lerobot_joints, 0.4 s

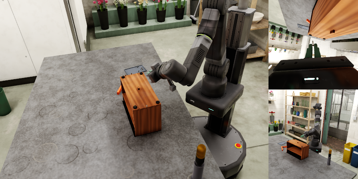R joints -7 27 98 -51 91 -65, 450 -167 262, -26 -82 -50, 96 -15 -25, 6. Torso joints 355. Base. Camera 1167 478 867, -55 -60 -59, -69 72 -8
{"j1.pos": -7.1, "j2.pos": 27.2, "j3.pos": 97.6, "j4.pos": -51.4, "j5.pos": 91.0, "j6.pos": -64.9, "grip.pos": 5, "t1.pos": 355.0, "forward.pos": 0.0, "left.pos": 0.0, "turn_left.pos": 0.0}

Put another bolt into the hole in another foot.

{"j1.pos": -17.3, "j2.pos": 35.4, "j3.pos": 96.1, "j4.pos": -59.8, "j5.pos": 96.4, "j6.pos": -49.9, "grip.pos": 0, "t1.pos": 355.0, "forward.pos": -0.1, "left.pos": 0.0, "turn_left.pos": 0.0}
